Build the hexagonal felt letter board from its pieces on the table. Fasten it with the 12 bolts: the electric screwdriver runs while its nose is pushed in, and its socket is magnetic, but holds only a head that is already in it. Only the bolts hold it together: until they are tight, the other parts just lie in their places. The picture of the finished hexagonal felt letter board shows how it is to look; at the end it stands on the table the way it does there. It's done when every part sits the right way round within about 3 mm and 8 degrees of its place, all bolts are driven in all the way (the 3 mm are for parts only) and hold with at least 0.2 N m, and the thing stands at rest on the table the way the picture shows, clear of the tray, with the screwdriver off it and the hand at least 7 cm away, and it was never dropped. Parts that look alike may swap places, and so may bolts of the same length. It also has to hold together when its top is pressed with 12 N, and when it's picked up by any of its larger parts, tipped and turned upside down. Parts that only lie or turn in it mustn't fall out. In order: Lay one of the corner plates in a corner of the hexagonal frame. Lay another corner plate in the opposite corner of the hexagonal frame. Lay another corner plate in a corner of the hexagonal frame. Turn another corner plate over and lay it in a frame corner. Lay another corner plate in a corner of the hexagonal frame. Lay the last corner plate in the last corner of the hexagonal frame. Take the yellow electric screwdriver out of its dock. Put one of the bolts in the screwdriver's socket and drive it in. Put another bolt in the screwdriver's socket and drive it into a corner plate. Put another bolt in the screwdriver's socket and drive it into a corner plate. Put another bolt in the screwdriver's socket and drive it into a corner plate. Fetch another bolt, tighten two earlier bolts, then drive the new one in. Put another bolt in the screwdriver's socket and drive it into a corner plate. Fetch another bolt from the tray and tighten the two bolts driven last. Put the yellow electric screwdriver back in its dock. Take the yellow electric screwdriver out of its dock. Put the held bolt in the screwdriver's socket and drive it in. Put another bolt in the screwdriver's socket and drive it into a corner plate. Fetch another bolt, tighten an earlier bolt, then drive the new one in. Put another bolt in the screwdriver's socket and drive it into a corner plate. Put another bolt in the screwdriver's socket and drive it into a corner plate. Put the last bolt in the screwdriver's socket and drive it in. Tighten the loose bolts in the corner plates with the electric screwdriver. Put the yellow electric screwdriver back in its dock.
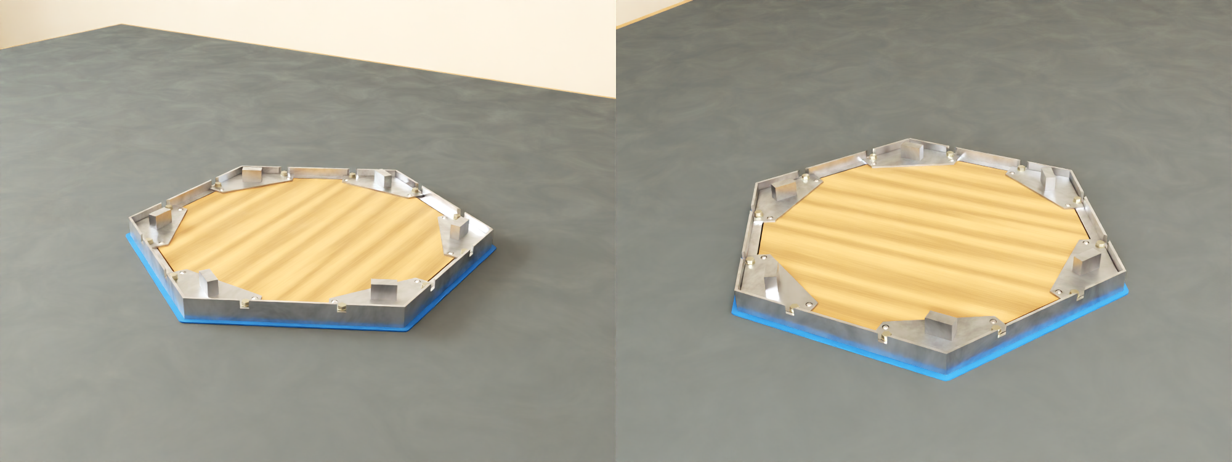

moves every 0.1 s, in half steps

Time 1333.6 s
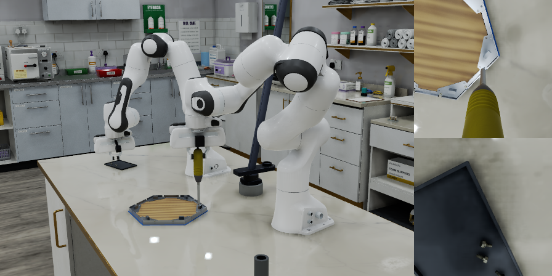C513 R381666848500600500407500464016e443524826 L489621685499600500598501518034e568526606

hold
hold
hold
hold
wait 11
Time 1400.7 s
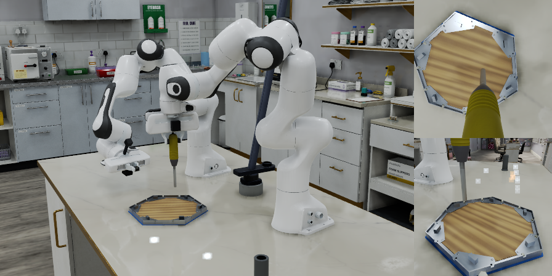C513 R425646736563519424423500436002e429537832 L464610705501600500594500535034e549515634

L443474547499490502500
L452478538499490502500
L454478537501492503500e486500560
L451474540501492503500e459512520
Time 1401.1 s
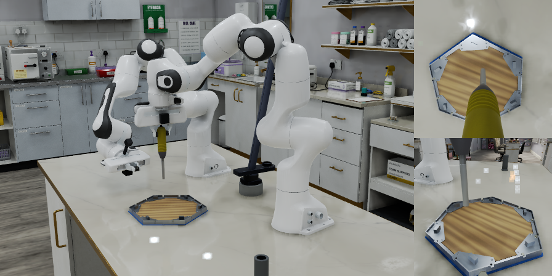C513 R425646736563519424423500436002e429537832 L452605715500600500591500542034e546514651

L446472540501490503500
L444474544500490500500
L438472552500488500500
L432472555500488500500
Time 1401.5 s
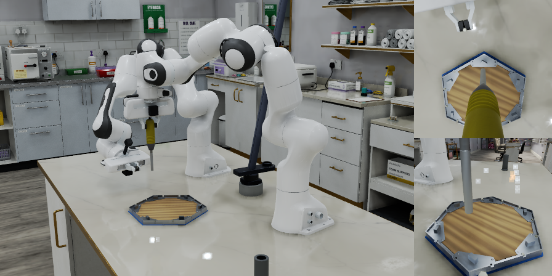C513 R425646736563519424423500436002e429537832 L440599725500600500587500549034e531520651

L433474554499488502500
L440482548501490503500
L454490537502492501500
L468498524500494500500
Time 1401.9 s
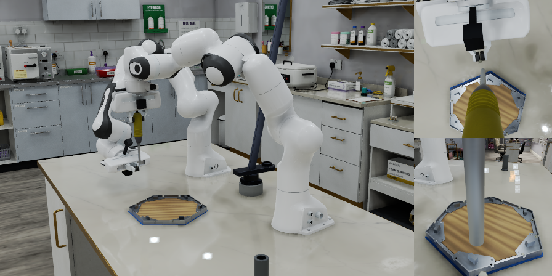C513 R425646736563519424423500436002e429537832 L427595735500600500583500556034e517530656

L482502513
L492504507
L497502501
hold
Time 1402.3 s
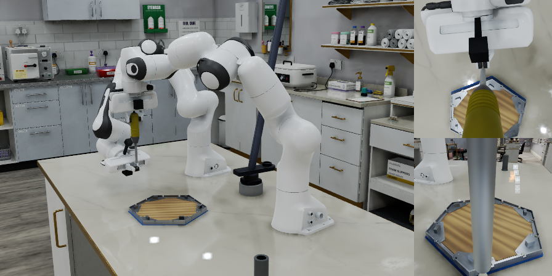C513 R425646736563519424423500436002e429537832 L425596737500600499582500557034e515532658

hold
hold
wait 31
L500502500
L501506498
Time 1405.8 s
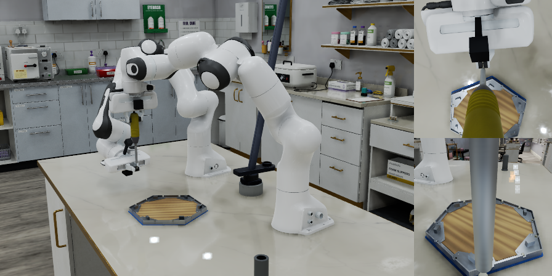C513 R425646736563519424423500436002e429537832 L425596737500600500582501557034e515532658

L501508498
R500498500 L500506500
L502506501
L502504501
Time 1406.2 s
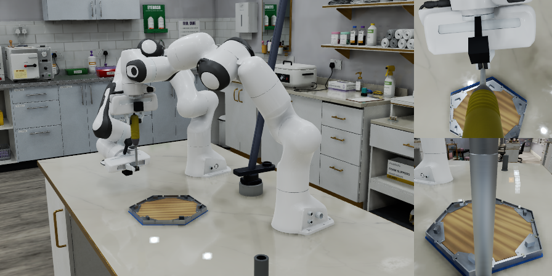C513 R425646736563519424423500436002e429537832 L425598737500600500582500557034e514532658

hold
L500500500
hold
L500500500
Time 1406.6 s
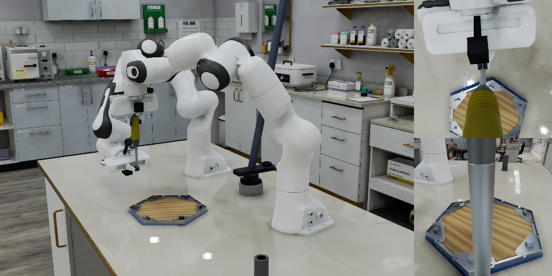C513 R425646736563519424423500436002e429537832 L425598737500600499582501557034e514532657

hold
L500500500
hold
L500500500
hold
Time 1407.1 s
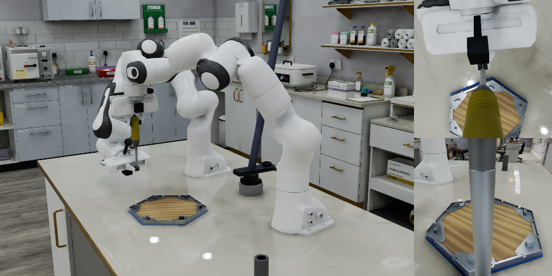C513 R425646736563519424423500436002e429537832 L425599737500600499582501557034e514532657

hold
L500500500
L500502500
R500500500
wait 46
R500500500500500500514
R500500500500500500508
hold
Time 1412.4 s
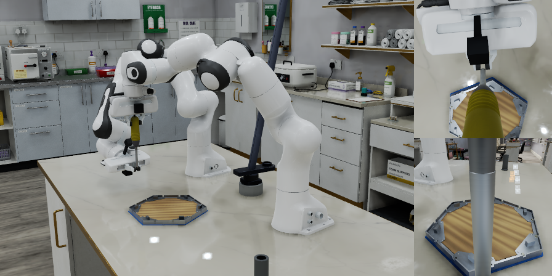C513 R425646736563519424423500436016e429537831 L425599737500600499582500557034e514533657

hold
hold
hold
hold
hold
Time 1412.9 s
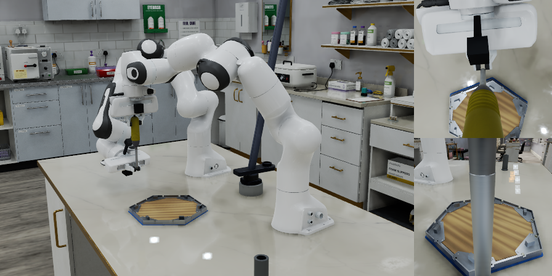C513 R425646736563519424423500436010e429537831 L425599737500600499582500557034e514533657

R499500502
R497500505 L500494500
R493502510499500502500 L500490500
R487504518497498505500 L505488498
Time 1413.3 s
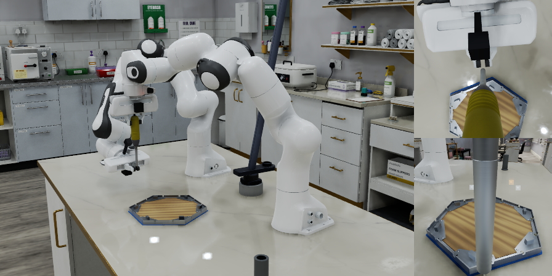C513 R424646738563519425423499436010e430537832 L425598737500600500582500557034e514532657

R480506530495496515500 L515490492
R475510550490494533500 L530494484
R472512564484488550500e527482522 L547502474
R469514576479480563500 L564512465
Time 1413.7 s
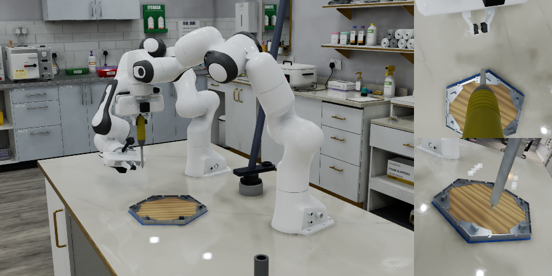C513 R419648748561528426430476433010e433534835 L431598734499600500582501557034e521527655

R467514584476472575500 L576522460
R466512586476466580500 L582526456e584450493
R466512581479464577500 L578524456
R473510567486468560500 L564520463
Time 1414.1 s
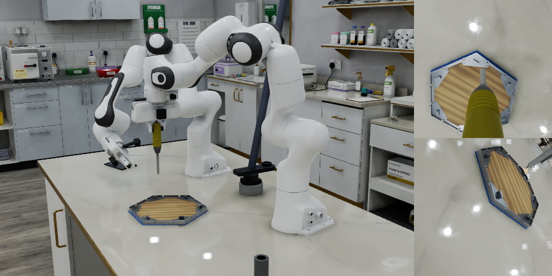C513 R412651766556549433473434430010e441528838 L448603725499600500582501557034e539516654

R480508553489472544500 L552516472
R484506546492474538500 L546516476e606482609
R481508551490472542500 L549518473
R473510567488460555500e526488511 L561518463
